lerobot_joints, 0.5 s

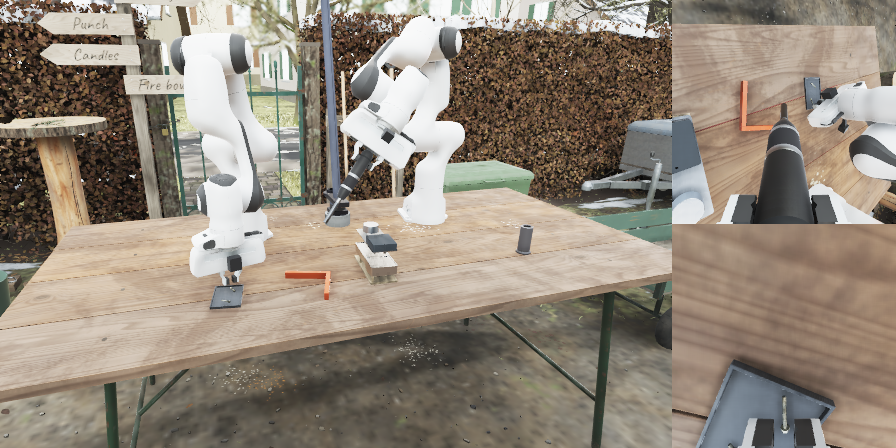R joints -28 17 9 156 -30 7 -186, 433 -440 34, 1 -2 -100, -29 96 -2, 12. L joints -1 -5 47 131 52 27 -6, 468 -71 345, 17 -61 -78, -22 -79 57, 33. Camera 1521 -468 575, -90 27 -34, 29 96 0
{"right_j1.pos": -27.7, "right_j2.pos": 17.2, "right_j3.pos": 9.4, "right_j4.pos": 156.1, "right_j5.pos": -29.6, "right_j6.pos": 7.3, "right_j7.pos": -186.4, "right_grip.pos": 15, "left_j1.pos": -1.0, "left_j2.pos": -5.0, "left_j3.pos": 46.6, "left_j4.pos": 130.6, "left_j5.pos": 52.4, "left_j6.pos": 26.5, "left_j7.pos": -5.7, "left_grip.pos": 41}

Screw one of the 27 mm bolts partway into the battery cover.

{"right_j1.pos": -17.7, "right_j2.pos": 21.0, "right_j3.pos": 0.3, "right_j4.pos": 153.9, "right_j5.pos": -34.2, "right_j6.pos": 4.3, "right_j7.pos": -175.6, "right_grip.pos": 15, "left_j1.pos": -0.9, "left_j2.pos": -5.1, "left_j3.pos": 46.5, "left_j4.pos": 130.6, "left_j5.pos": 53.0, "left_j6.pos": 26.6, "left_j7.pos": -6.1, "left_grip.pos": 0}
